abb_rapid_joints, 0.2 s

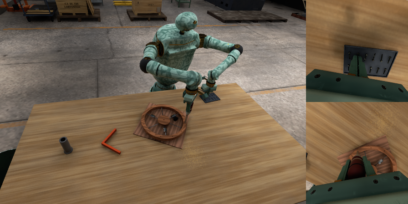R joints 114 42 -96 77 -115 104 -28, 629 -274 943, 10 8 -99, 50 -87 -2, 35. L joints 111 23 -118 108 -113 76 -133, 459 86 775, 0 0 -100, 28 96 0, 2. Torso joints 212. Base. Camera 1128 -873 1631, -62 41 -66, 50 86 6
T_ROB_R: MoveAbsJ [114.3,41.9,-95.6,76.5,-115.2,103.8,-28.1], vmax, fine, tool0;
T_ROB_R: g_MoveTo 34.7;
T_ROB_L: MoveAbsJ [110.6,23.0,-117.8,108.1,-113.3,75.6,-132.8], vmax, fine, tool0;
T_ROB_L: g_MoveTo 1.7;
Set_torso [212.0];
Set_base [0.0,0.0,0.0];

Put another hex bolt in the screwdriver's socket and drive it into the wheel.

T_ROB_R: MoveAbsJ [114.3,40.3,-96.4,74.1,-115.0,104.7,-29.4], vmax, fine, tool0;
T_ROB_R: g_MoveTo 24.7;
T_ROB_L: MoveAbsJ [110.6,23.0,-117.8,108.0,-113.3,75.5,-132.8], vmax, fine, tool0;
T_ROB_L: g_MoveTo 0.0;
